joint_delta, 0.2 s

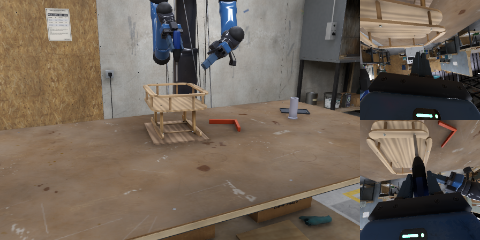R joints 6 18 126 12 -107 -11, 576 -227 351, 60 13 -79, -21 98 0, 36. L joints -18 44 57 44 -62 -74, 729 -138 287, 35 -75 -56, 93 23 28, 2. Torso joints 724. Base. Camera 1982 -561 406, -94 23 -26, 24 97 0

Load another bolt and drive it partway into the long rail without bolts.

R501514504504487508464 L495484522484520526498 B500500500
